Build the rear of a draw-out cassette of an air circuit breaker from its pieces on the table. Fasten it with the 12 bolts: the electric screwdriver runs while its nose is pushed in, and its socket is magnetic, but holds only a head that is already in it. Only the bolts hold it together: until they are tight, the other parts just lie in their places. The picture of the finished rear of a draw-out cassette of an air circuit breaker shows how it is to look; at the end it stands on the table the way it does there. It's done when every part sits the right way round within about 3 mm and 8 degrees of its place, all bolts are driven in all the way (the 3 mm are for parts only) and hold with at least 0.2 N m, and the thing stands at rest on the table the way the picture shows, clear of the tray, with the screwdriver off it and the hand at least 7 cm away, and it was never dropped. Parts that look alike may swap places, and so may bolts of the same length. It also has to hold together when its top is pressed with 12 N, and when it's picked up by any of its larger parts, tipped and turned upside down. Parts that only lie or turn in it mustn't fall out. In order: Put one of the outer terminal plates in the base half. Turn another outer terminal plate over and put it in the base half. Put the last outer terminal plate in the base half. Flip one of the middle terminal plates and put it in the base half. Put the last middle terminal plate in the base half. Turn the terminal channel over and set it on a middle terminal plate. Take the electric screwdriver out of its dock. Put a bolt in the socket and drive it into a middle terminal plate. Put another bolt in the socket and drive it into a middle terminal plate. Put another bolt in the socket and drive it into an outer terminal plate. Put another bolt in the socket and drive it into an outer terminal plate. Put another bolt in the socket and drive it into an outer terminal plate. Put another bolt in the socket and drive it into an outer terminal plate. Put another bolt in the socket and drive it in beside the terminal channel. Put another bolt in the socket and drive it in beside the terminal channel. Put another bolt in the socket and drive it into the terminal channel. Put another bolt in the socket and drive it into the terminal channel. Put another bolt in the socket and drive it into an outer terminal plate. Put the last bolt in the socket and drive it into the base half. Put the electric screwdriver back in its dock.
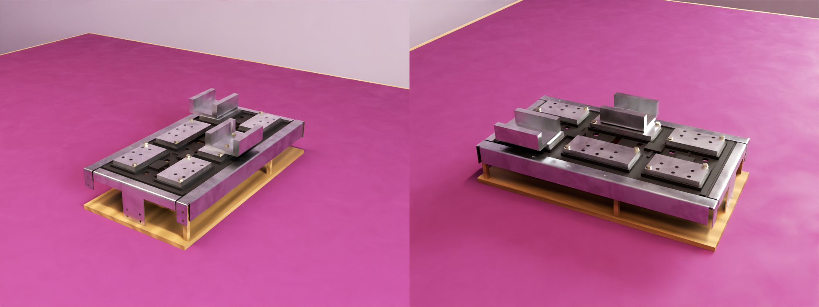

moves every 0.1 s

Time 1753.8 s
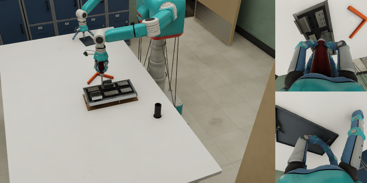C538 R390804827500600499480500598000t500496612i589500614m500504612r410500614e438718871 L447754635498600500427499569026t500521622i519500622m500481622r481500622e519689645

Ri501500499 Lt501471481i461499468m503539469r536498473
Ri502500498r499500499 Li461499468m503539469r536498473
Li461499468m503539469r536498473
Rm500493495 Li461499468m503539469r536498473
Rt500505496m500492494 Li461499468m503539469r536498473
Ri500500501r501500501 Li461499467m503539468r536498472
Rt500506495i499500501m500491493 Li461499467m503539468r536498472
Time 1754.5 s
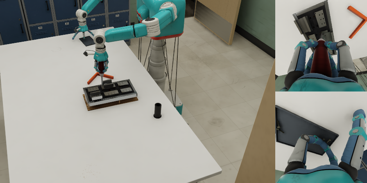C538 R390804827500600499480500598000t500496612i591500613m500504612r409500613e438718871 L447754635498600500427499569026t500521622i519500622m500481622r481500622e519689645

Rt500504497m500494495 Li461499467m503539468r536498472
Ri499500500m500494496r500500499 Li461499467m503539468r536498472
Ri502500499r499500499 Li461499467m503539468r536498472
Rm500494495 Li461499467m503539468r536498472
Rm500493495 Li461499467m503539468r536498472
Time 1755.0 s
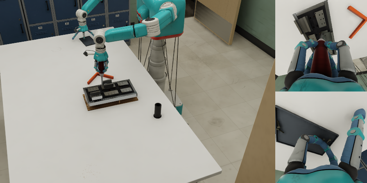C538 R390804827500600500480500598000t500496612i592500612m500504612r409500613e438718871 L447754635498600500427499569026t500521622i519500622m500481622r481500622e519689645

Rt500505496i500500499m500492494 Li461499467m503539468r536498472
Ri501500499r501500501 Li461499467m503539468r536498472
Rt500504497m500495496 Li461499467m503539468r537498472
Rr500500499 Li461499467m503539468r537498472
Ri503500497m500494496r499500499 Li461499467m503539468r537498472
Rm500494495 Li461499467m503539468r537498472
Rm500493495r499500500 Li461499468m503539469r537498472
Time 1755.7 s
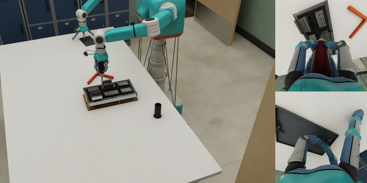C538 R390804827500600500480500598000t500496612i590500614m500504612r408500612e438718871 L447754635498600500427499569026t500521622i519500622m500481622r481500622e519689645

Rt500505496m500492494r501500501 Li461499468m503539469r537498472
Ri503500498 Li461499467m503539468r537498472
Rt500504497m500495496r501500500 Li461499468m503539468r537498472
Ri504500497 Li461499468m503539468r537498472
Rr499500499 Li461499468m503539468r537498472
Rm500494496 Li461499468m503539468r537498472
Rm500493495 Li461499468m503539468r537498472
Rt500505496m500492494r501500501 Li461499468m503539468r537498472
Ri499500500 Li461499468m503539468r537498472
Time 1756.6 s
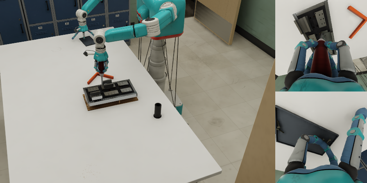C538 R390804827500600499480500598000t500496612i593500611m500504612r409500613e438718871 L447754635498600500427499569026t500521622i519500622m500481622r481500622e519689645

Rt500504497m500494496 Li461499468m503539468r537498472
Rr499500500 Li461499468m503539468r537498472
Ri500500501m500495496 Li461499468m503539468r537498472
Rm500494496r499500499 Li461499468m503539468r537498472
Rm500493495r499500499 Li461499468m503539468r537498472
Rt500505496 Li461499468m503539468r537498472
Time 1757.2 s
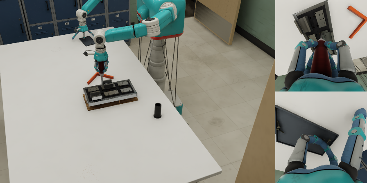C538 R390804827500600500480500598000t500496612i592500612m500504612r408500612e438718871 L447754635498600500427499569026t500521622i519500622m500481622r481500622e519689645

Ri499500501m500492494r501500501 Li461499468m503539468r537498472
Rt500503497m500495496r501500501 Li461499468m503539468r537498472
Ri501500499r501500500 Li461499468m503539468r537498472
Rt500504497i502500498r499500499 Li461499468m503539468r537498472
Rm500493495r499500499 Li461499468m503539468r537498472
Rt500505496i502500498 Li461499468m503539468r537498472
Ri502500498r501500501 Li461499468m503539468r537498472
Rt500504497m500495496 Li461499468m503539468r537498472
Ri504500497 Li461499468m503539468r537498471
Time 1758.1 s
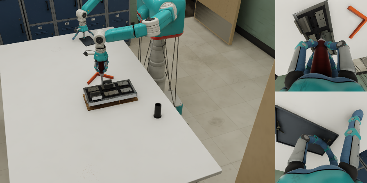C538 R390804827500600500480500598000t500496612i589500614m500504612r408500612e438718871 L447754635498600500427499569026t500521622i519500622m500481622r481500622e519689645

Rm500494496r500500499 Li461499468m503539468r537498471
Rm500493495r500500499 Li461499468m503539468r537498471
Rt500505496i502500498r500500499 Li461499468m503539468r537498471
Rm500492494r500500501 Li461499468m503539468r537498471
Rt500504497m500495496r499500500 Li461499468m503539468r537498471
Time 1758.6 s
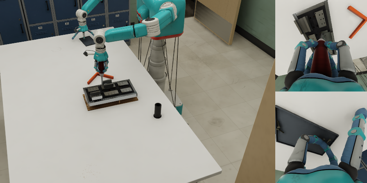C538 R390804827500600500480500598000t500496612i593500611m500504612r409500612e438718871 L447754635498600500427499569026t500521622i519500622m500481622r481500622e519689645

Ri498500501 Li461499468m503539468r537498471
Ri499500501r499500499 Li461499468m503539468r537498471
Rm500494496 Li461499468m503539468r537498471
Rm500493495 Li461499468m503539468r537498471
Rt500505496i499500501 Li461499468m503539468r537498471
Rm500492494r498500498 Li461499468m503539468r537498471
Rt500504497m500495496 Li461499468m503539468r537498471
Ri501500499r497500498 Li461499468m503539468r537498471
